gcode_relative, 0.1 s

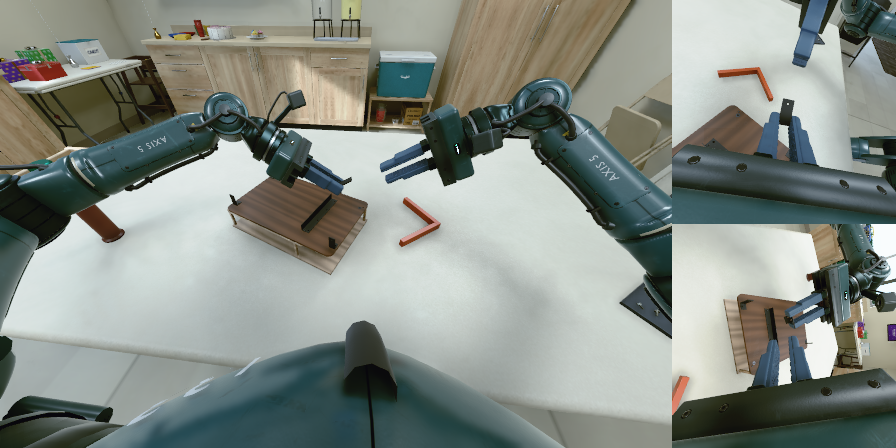R 468 -51 222, 0 85 -53, 15 52 84, 14. L 466 46 188, 0 -83 -55, -99 -6 9, 14. Base. Head 6 45. Camera 110 8 438, 70 7 -71, 10 -99 0

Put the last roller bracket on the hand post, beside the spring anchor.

T1 G91 G1 X0.0 Y6.1 Z-3.6 A-0.1 B-1.9 C1.1 S13.9
T2 G91 G1 X0.4 Y-6.2 Z-1.2 A-0.1 B-1.4 C-0.7 S9.0
